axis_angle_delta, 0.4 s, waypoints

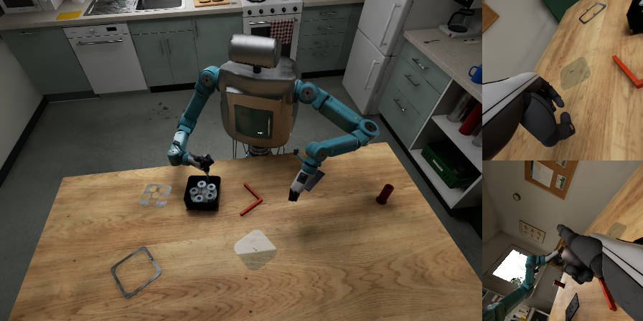R 428 -86 988, -54 79 29, 80 59 -10, 0, tips 66 95 79, 21 30 70, 5 32 61. L 481 291 902, 0 -1 -100, -97 26 0, 5, tips 18 -33 106, 18 -62 108, 6 -43 74. Base. Camera 1193 313 1902, -63 -23 -75, -32 95 -3

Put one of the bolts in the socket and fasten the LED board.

right position: 0.1 -0.1 -0.2; rotation: -0.46 -0.40 0.79 0.6; thumb: -0.2 0.0 0.1; index: 0.0 0.1 -0.4; middle: 0.1 0.3 -0.2
left position: 0.0 0.0 0.0; rotation: -0.91 0.39 -0.16 0.8; gripper: 0.6; thumb: 0.0 0.1 0.0; index: 0.0 0.0 0.0; middle: 0.0 0.0 0.0
base: 0.0 0.0 0.0
